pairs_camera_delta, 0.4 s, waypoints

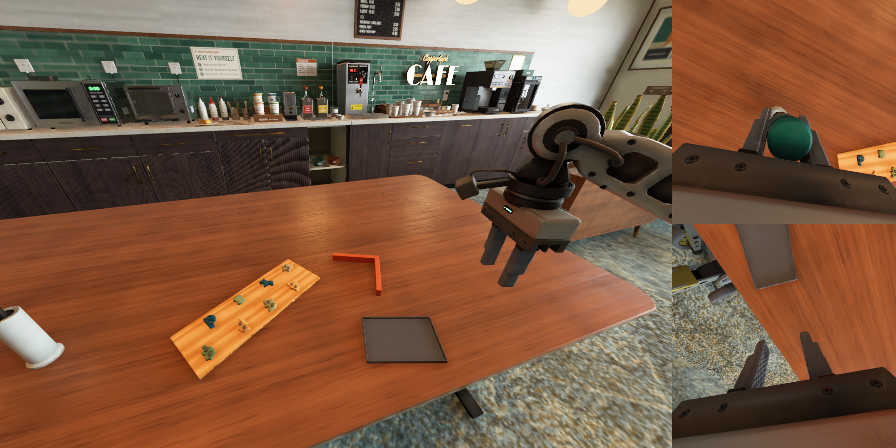R 264 72 381, -1 86 51, -1 -51 86, 41. L -543 61 331, -21 60 77, 86 -25 44, 32. Base. Head -10 31. Camera 437, 0 -86 -51

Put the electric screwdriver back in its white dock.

R: position x=+0 y=+0 z=+0 | L: position x=+1 y=+30 z=+17 rotation rx=+0.0 ry=+0.0 rz=-0.1 grip=-10 | base forward=+0 left=+0 turn_left=+0.0
